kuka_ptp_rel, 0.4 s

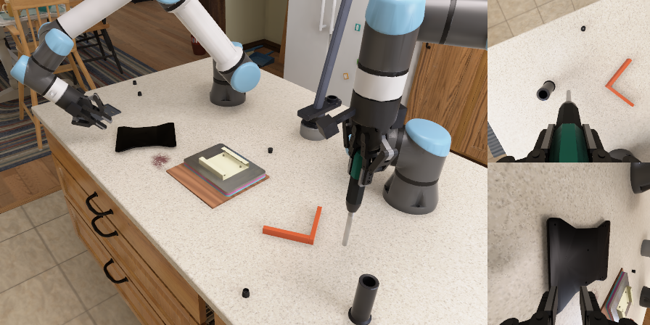R joints -18 37 79 72 81 99, 598 -412 87, -62 35 -70, -61 35 71, 24. L joints -28 -11 101 90 90 -50, 484 495 337, 0 -1 -100, -37 -93 1, 29. Camera 1036 817 761, -54 -62 -57, -76 65 1

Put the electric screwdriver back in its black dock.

L: PTP_REL {A1 -6.57, A2 3.59, A3 0.66, A4 4.26, A5 0.01, A6 -6.57}
L: GRIP(0.0)
